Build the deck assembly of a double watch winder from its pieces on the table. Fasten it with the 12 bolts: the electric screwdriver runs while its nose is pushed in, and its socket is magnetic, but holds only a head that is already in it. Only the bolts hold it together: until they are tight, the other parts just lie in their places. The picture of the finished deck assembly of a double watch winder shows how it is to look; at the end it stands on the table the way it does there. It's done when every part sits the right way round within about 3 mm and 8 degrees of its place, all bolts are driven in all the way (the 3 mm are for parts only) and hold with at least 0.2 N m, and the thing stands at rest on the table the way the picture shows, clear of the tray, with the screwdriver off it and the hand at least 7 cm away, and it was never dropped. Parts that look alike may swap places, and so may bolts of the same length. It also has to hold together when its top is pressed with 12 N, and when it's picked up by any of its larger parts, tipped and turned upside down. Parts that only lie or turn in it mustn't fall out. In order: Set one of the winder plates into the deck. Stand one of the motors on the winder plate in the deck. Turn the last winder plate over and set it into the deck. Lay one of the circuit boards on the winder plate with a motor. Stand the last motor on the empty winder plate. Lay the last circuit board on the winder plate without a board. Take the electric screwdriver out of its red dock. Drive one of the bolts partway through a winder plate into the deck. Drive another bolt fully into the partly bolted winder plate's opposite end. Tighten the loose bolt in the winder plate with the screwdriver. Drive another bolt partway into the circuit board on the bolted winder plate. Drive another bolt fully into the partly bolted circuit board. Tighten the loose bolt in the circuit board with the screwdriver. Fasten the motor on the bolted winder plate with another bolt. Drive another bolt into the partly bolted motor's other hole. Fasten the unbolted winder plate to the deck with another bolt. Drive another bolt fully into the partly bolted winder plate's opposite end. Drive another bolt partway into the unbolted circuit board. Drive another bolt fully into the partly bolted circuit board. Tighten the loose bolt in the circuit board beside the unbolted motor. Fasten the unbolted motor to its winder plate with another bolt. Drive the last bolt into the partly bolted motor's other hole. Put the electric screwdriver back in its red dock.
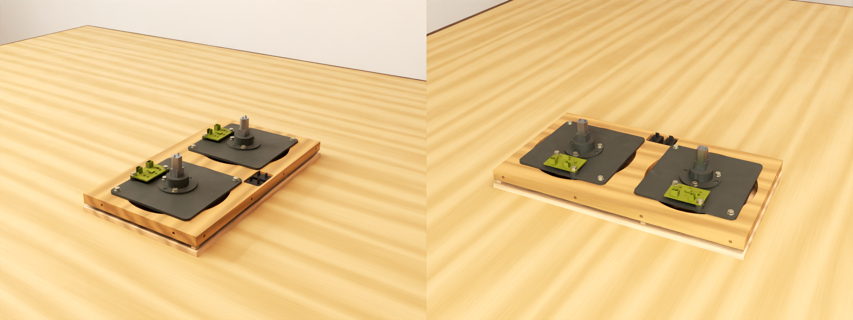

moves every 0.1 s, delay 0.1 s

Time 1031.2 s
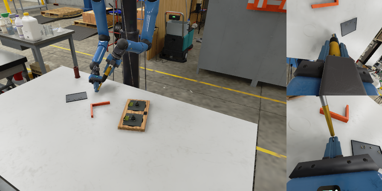C534 R415692548521547414421456457002e414629670 L438653545449585489414449507031e505626618

hold
L499499501
hold
hold
hold
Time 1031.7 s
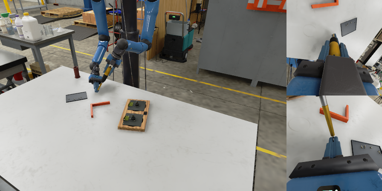C534 R415692548521547414421456457002e414629670 L437653545449586489414450507031e505626618

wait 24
R500500500500500500514
R500500500500500500507
hold
hold
hold
hold
hold
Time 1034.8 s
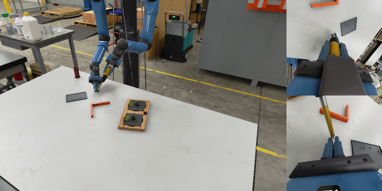C534 R415692548521547414421456457008e414629669 L437654545449585490414449507031e505626618

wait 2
R499501500
R499502500
R498504500
R497505500
R496505501
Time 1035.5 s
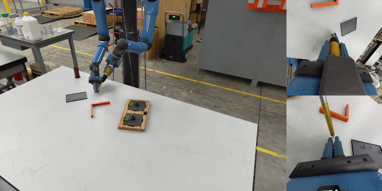C534 R414694548521547414421456457008e414629668 L437654545449585490414449507031e505626618

R497504501
hold
hold
hold
hold
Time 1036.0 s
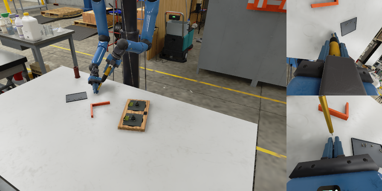C534 R413695548521547414421457457007e415629668 L437654545449585490414449507031e505626618

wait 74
R497497506 L505493498500500500500
R494491515 L512484495500500499500
R497481514 L520484483500498495500
R502473505 L527491469500495491500
R514476493502498499500 L530495461501494489500
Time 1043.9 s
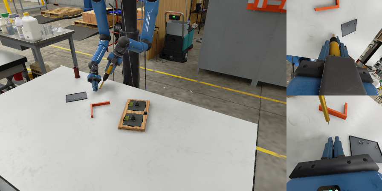C534 R412691553521547414421457457008e417628673 L442649542452587489412453506031e505625615

R527486483505496497500 L531496458501494488500
R536493477507495496500 L530495458500494488500
R539497476508494495500 L530495458500494488500
R541500477508494495500 L531495460500495487500
R543502477507494496500 L532494461500495487500
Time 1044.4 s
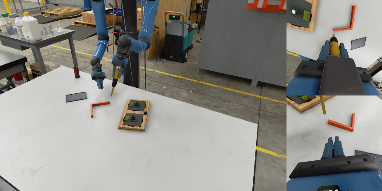C534 R426684544529554421422465447008e412629667 L459647519475596487404474495031e501617598

R543501478507493496500 L530495463500494488500
R541500478508493495500 L528496466500495490500
R541501478508494495500 L522496474500496492500
R542501478508494495500 L515496481500497494500
R541500479508494495500 L508497488499498496500
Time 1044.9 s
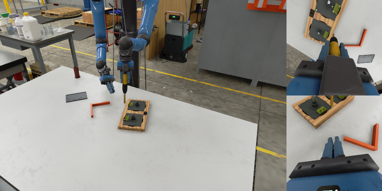C534 R452685530544562435428482434008e413630643 L476645499498599486401496485031e500604581

R541498478508493496500 L505498493499499498500
R540498478508493496500 L503500496500500498500
R539499479507494496500 L502502497
R529502485505496497500 L501503498
R517505491503498498500 L500502499
